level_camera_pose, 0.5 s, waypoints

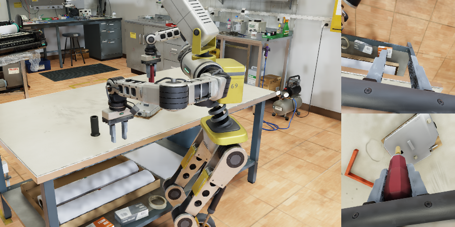R -105 511 1904, 1 100 2, -71 2 -70, 32. L -192 567 1183, -1 100 0, -75 -1 -66, 38. Base. Camera 730, 0 37 93, 100 -1 0
R474628726501600502429502430032 L452642546499600500425499434038 B500500500

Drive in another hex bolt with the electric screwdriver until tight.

R474629726501600502429502430022
